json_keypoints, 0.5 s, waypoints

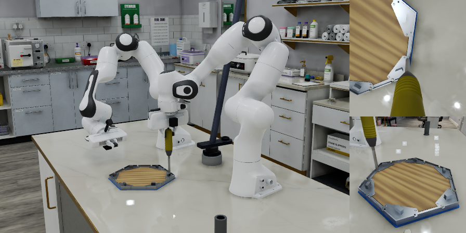R 429 -213 105, -20 95 -25, 98 21 0, 2. L 261 47 198, 0 0 -100, -99 -13 -1, 34. Camera 1062 1658 707, -45 -86 -23, -89 46 -2
{"right": {"points": [453.3, -326.1, 135.3, 418.4, -214.9, 104.7, 439.6, -210.4, 104.7]}, "left": {"points": [260.4, 46.3, 317.7, 234.2, 43.2, 197.5, 287.7, 50.1, 197.8]}}

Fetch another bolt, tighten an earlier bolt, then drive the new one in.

{"right": {"points": [453.4, -326.0, 135.3, 419.2, -214.7, 104.8, 439.0, -210.4, 104.8]}, "left": {"points": [260.7, 46.5, 319.9, 237.7, 43.8, 199.9, 284.4, 49.6, 200.0]}}
